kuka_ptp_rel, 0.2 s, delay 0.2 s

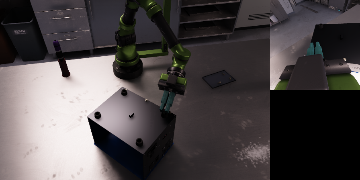R joints -17 22 14 111 -110 65 107, 510 88 976, 78 -45 -43, -50 -86 0, 8. Camera 1039 -63 1587, -72 7 -69, 13 99 -4

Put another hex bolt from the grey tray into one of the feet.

PTP_REL {A1 -1.13, A2 0.38, A3 -0.56, A4 1.05, A5 -3.01, A6 1.81, A7 2.13}
GRIP(0.0)
